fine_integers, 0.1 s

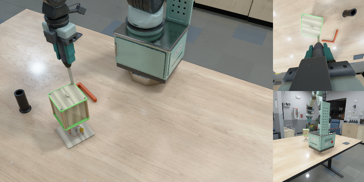R 404 -111 320, -1 3 -100, -7 -100 -3, 34. Camera 950 440 893, -63 -34 -70, -48 88 1
40400,-11097,32003,-31089,1090,102,3434

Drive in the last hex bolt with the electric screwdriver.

40785,-12516,31879,-29955,1060,739,39
